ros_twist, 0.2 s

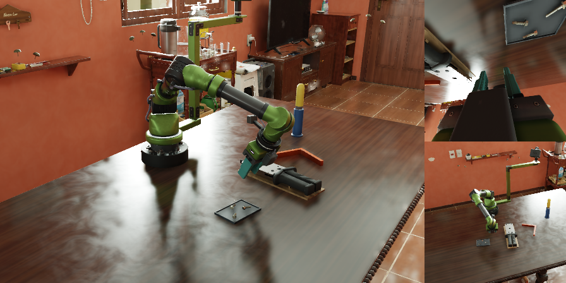R 394 -73 86, -50 12 -86, -21 -98 -2, 38. Camera 1021 -1156 658, -54 76 -36, 82 58 1

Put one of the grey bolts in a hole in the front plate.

twist: {linear: {x: 0.006, y: -0.031, z: -0.012}, angular: {x: 0.04, y: 0.12, z: -0.70}}
gripper: {position: 0.034}
